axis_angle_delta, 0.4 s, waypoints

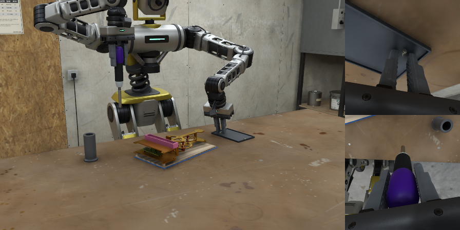R 392 -288 315, 0 0 -100, 26 -97 0, 35. L 426 129 18, -16 28 -95, -88 -48 0, 14. Base. Camera 1557 -724 450, -85 47 -25, 49 87 -1

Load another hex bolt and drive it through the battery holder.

right position: 0.0 0.1 0.1; rotation: -0.95 -0.32 0.03 0.1; gripper: 0.0
left position: -0.2 0.3 -0.3; rotation: -0.87 -0.49 0.00 15.4; gripper: 1.0
base: 0.0 0.0 0.0
